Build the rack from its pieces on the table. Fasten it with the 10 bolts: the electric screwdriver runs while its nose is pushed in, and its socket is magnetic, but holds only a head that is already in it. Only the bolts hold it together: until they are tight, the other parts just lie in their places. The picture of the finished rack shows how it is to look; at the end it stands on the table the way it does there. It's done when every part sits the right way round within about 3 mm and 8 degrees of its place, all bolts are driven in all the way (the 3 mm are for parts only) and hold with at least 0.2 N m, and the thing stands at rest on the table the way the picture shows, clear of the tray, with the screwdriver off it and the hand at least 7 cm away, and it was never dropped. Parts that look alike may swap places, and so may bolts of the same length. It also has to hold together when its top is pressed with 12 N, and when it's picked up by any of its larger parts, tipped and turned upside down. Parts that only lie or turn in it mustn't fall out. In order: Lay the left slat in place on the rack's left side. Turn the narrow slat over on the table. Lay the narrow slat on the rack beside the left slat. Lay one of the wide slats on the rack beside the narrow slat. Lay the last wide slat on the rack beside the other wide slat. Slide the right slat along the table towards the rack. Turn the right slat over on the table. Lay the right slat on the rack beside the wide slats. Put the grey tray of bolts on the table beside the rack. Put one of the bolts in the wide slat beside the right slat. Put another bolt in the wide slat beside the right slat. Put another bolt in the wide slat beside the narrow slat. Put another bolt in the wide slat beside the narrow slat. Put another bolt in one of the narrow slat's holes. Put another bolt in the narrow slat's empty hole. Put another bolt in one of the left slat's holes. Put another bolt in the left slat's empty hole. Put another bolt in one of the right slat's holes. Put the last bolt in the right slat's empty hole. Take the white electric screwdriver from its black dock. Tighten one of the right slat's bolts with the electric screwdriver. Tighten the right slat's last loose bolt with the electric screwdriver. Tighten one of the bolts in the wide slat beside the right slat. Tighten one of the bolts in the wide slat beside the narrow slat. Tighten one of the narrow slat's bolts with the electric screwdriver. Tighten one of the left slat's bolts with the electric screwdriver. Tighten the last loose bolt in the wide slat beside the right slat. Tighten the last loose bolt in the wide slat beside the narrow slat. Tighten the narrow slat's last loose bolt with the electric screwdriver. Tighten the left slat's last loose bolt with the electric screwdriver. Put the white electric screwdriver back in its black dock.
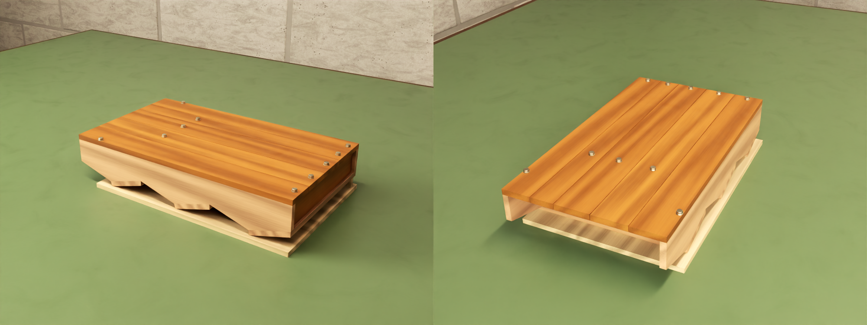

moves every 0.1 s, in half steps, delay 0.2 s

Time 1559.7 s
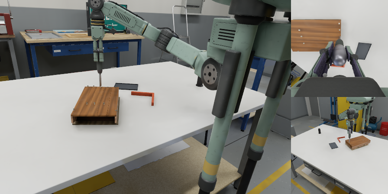C523 R445555501500600500491500600033e527532497

hold
hold
hold
hold
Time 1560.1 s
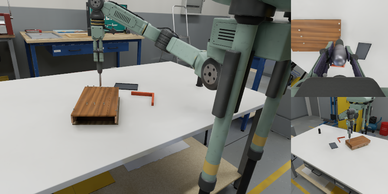C523 R445555501500600500491500600033e527532497

hold
hold
hold
hold
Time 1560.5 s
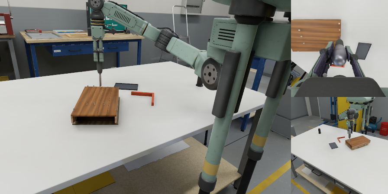C523 R445555501500600500491500600033e527532497

hold
hold
hold
hold
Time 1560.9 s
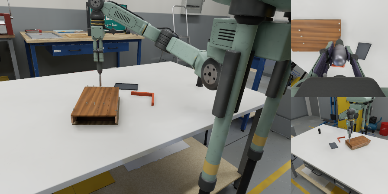C523 R445555501500600500491500600033e527532497

hold
hold
hold
hold
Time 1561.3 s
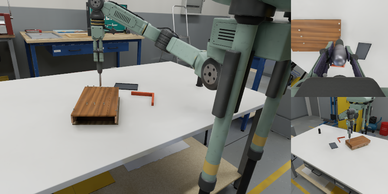C523 R445555501500600500491500600033e527532497

hold
hold
hold
hold
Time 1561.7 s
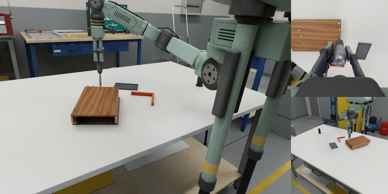C523 R445555501500600500491500600033e527532497

hold
R498504502
R498500502
R498498500
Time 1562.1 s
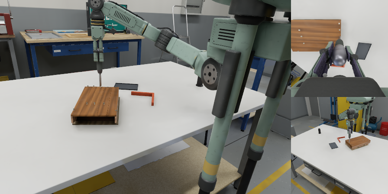C523 R445555501500600500491500600033e527531497

R500496500
R500494500
hold
hold
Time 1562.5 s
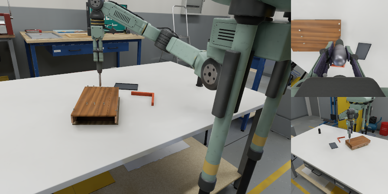C523 R445555502500600500491500600033e527531497

R500496500
hold
hold
hold
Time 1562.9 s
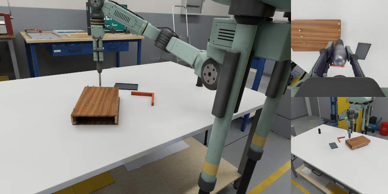C523 R445554502500600500491500600033e526531497

hold
hold
hold
hold
